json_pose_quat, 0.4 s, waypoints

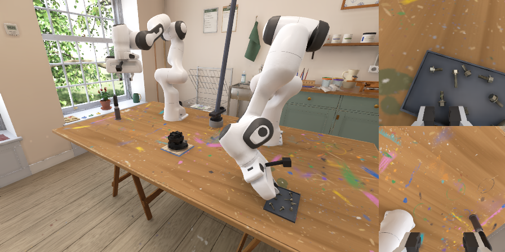R 432 -397 1111, 0 0 -100, 58 -82 0, 47. L 516 492 795, -21 67 -71, 95 30 0, 16. Camera 1137 532 1252, -77 -52 -37, -56 83 0
{"right": {"position": [0.432, -0.397, 1.111], "rotation": [0.001, 0.953, 0.302, 0.000], "gripper": 0.047}, "left": {"position": [0.516, 0.492, 0.795], "rotation": [0.307, -0.548, -0.745, -0.225], "gripper": 0.016}}

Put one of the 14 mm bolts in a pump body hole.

{"left": {"position": [0.513, 0.503, 0.778], "rotation": [0.307, -0.547, -0.746, -0.224]}}
